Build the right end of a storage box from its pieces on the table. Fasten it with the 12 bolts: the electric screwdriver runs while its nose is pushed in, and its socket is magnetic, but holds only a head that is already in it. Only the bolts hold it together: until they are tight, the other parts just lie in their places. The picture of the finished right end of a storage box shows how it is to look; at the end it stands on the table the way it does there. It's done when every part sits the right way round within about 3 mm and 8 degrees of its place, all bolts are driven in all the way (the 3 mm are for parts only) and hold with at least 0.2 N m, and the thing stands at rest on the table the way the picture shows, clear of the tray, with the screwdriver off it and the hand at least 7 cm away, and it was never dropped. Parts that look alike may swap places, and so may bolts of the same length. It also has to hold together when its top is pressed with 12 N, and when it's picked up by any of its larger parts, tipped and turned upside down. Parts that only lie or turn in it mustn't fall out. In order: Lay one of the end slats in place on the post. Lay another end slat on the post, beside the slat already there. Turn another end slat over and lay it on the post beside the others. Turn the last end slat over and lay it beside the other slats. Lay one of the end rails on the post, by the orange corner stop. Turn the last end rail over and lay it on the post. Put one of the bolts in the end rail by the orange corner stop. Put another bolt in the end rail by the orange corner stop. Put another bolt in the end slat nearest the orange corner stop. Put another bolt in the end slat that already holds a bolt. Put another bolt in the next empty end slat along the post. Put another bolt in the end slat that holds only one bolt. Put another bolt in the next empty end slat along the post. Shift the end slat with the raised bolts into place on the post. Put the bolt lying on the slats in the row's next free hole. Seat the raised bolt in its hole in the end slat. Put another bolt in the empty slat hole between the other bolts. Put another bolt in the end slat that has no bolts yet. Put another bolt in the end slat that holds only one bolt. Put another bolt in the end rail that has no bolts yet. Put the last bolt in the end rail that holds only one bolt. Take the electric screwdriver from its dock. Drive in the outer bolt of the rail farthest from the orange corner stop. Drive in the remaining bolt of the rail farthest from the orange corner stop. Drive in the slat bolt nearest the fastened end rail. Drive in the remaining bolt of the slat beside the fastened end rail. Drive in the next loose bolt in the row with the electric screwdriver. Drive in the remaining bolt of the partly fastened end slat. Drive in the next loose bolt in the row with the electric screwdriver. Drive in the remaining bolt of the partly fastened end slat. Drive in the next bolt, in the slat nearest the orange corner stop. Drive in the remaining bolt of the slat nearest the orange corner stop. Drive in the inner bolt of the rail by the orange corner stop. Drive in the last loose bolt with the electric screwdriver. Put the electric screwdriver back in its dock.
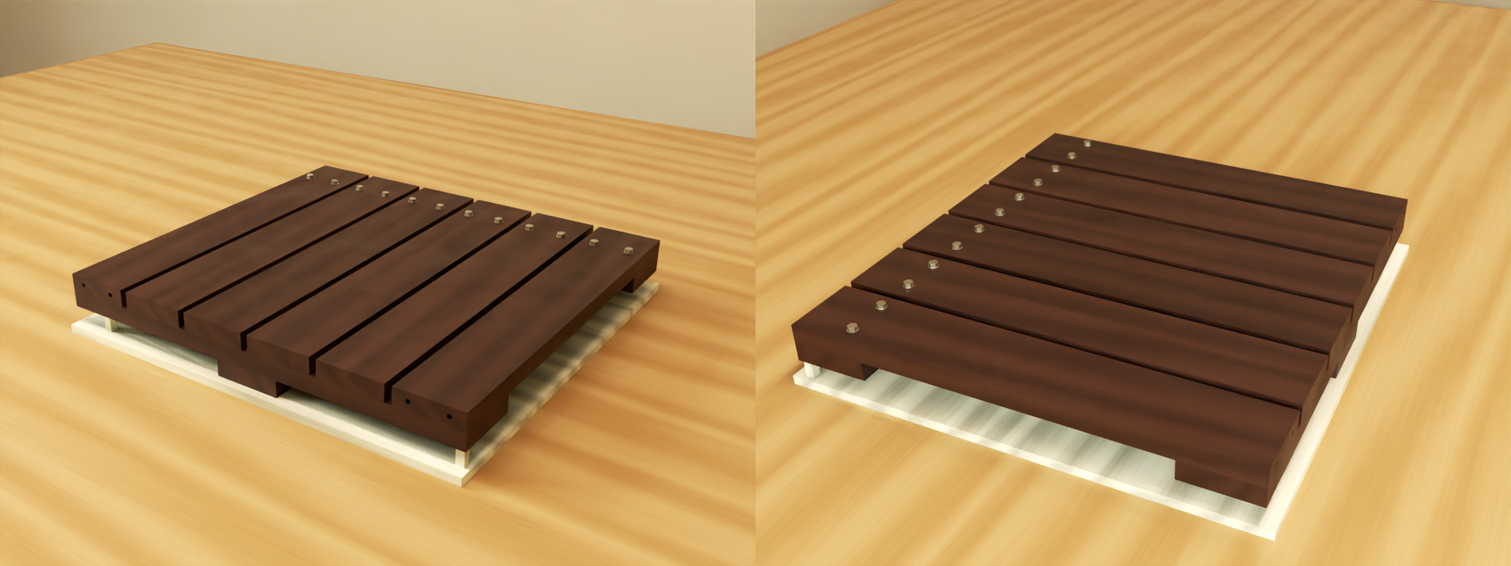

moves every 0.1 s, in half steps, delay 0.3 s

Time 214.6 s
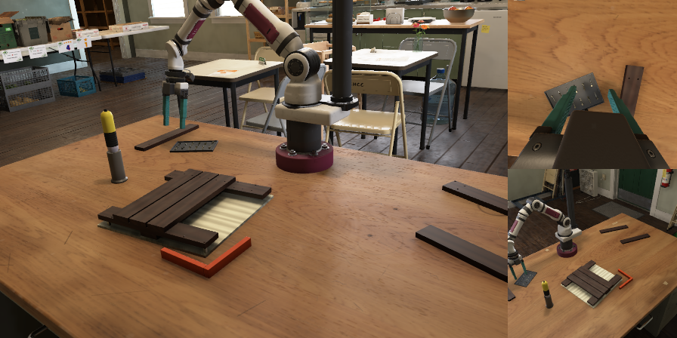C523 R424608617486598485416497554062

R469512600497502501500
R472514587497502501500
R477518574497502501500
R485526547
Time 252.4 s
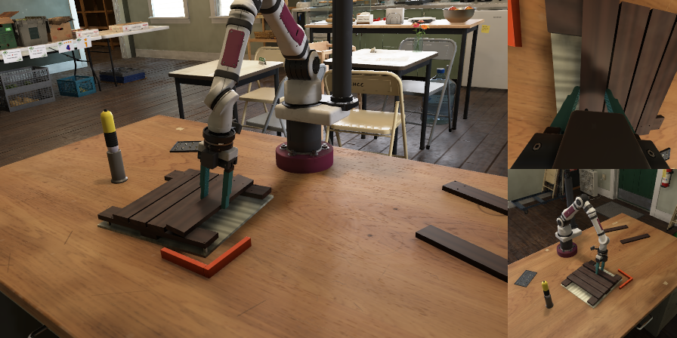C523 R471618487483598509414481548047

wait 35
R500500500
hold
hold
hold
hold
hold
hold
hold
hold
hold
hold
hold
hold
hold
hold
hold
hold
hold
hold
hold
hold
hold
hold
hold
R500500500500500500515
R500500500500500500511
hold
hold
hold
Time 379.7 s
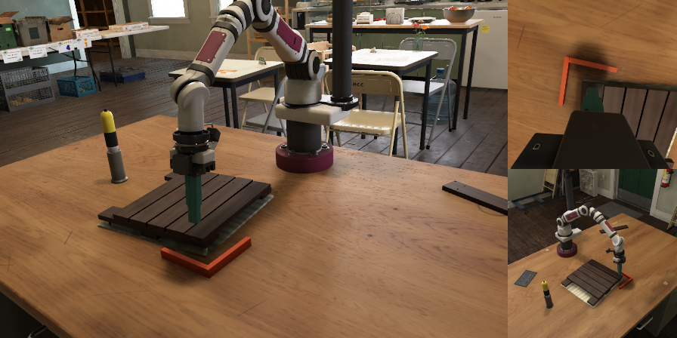C523 R465609450490598483413500549000

R497520494483500509500
R498514499
hold
hold
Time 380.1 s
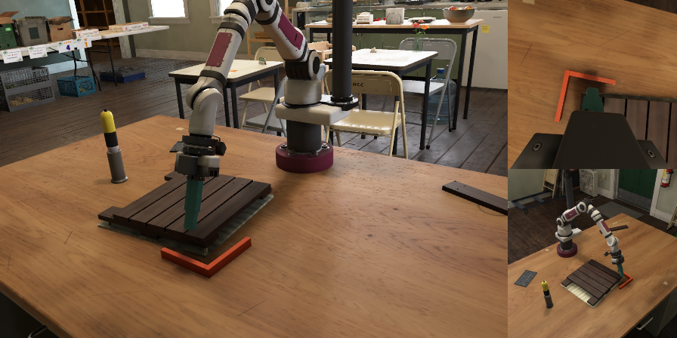C523 R463612446480592465413500549000

hold
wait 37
R500506500
R498514499
R499516497
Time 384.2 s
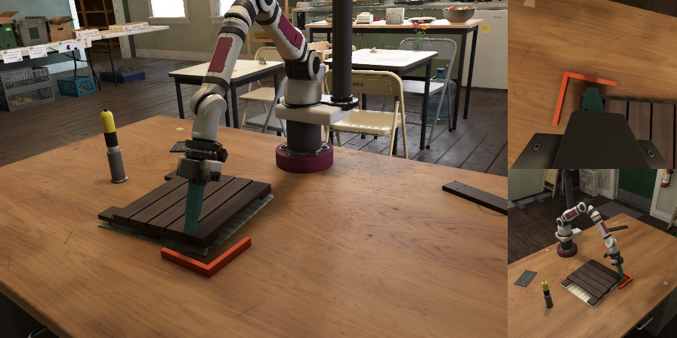C523 R463613446480591464413500549000

R501514498
R502508501
R502504505
R503502506
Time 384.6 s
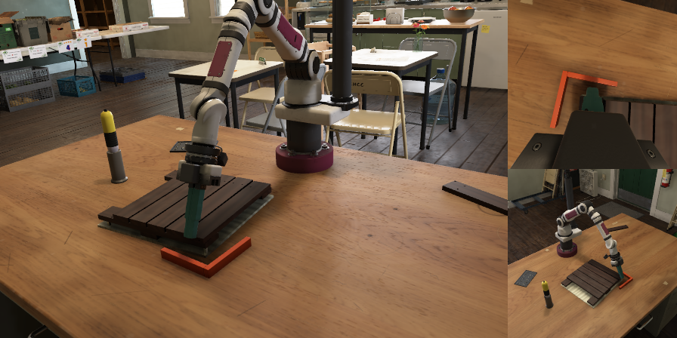C523 R463616446480591464413500549000

R503500506
R505500507
R506502510
hold
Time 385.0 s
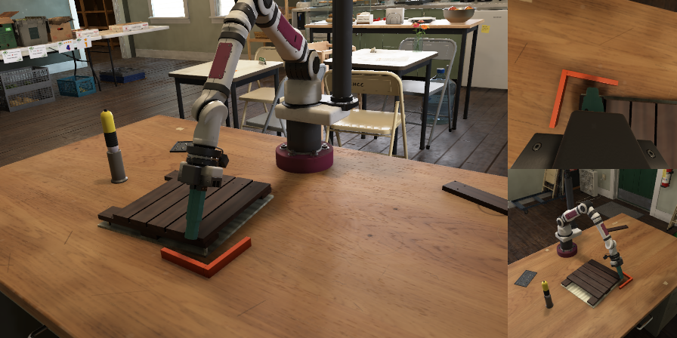C523 R463616447479591463413500549000

hold
R503502506
R502496505
R503492504
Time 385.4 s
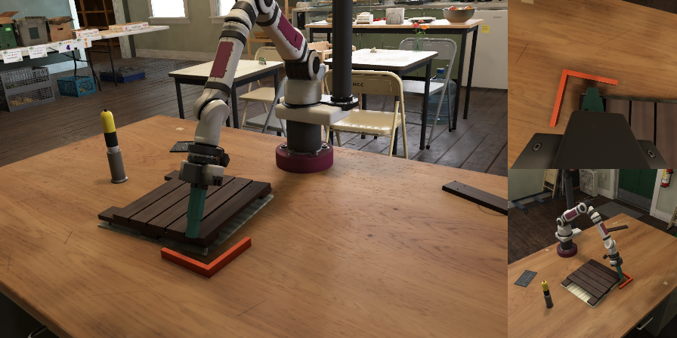C523 R463616447479590462413500549000

R500488500
R501488498
hold
hold
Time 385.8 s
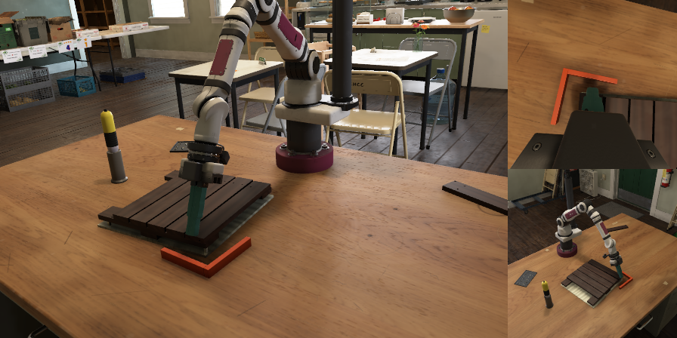C523 R464615448479591463413500549000

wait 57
R500498500
R500490500
R500482500
R498486495
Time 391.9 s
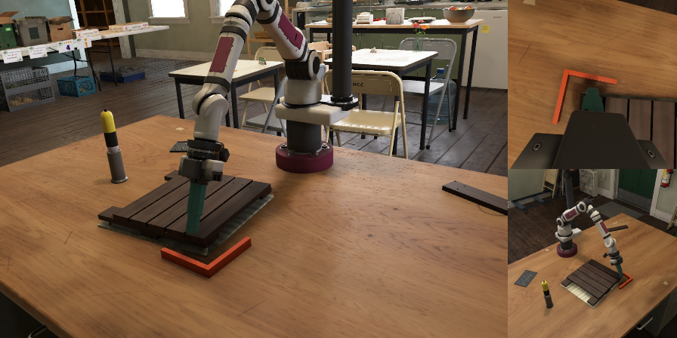C523 R464614447480591464413500549000

R497496489
R498510492
R499518497
hold
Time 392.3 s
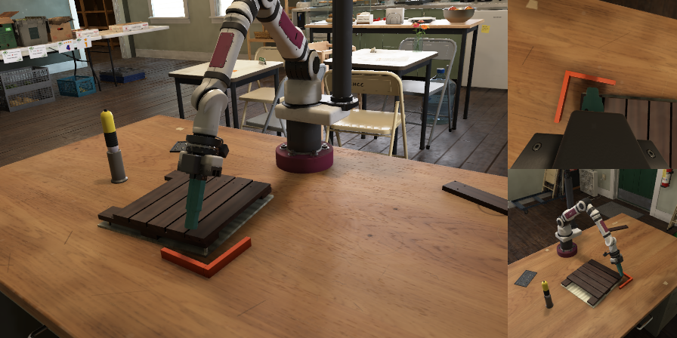C523 R463611446480591464413500549000

R500504500
hold
hold
hold
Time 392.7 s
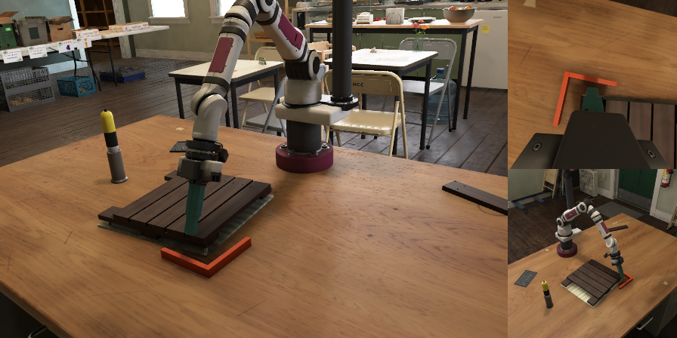C523 R463613446480591464413500549000

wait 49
R500502500
R500510500
R500516500
R498514499
R499510502
R500506504
R503502506
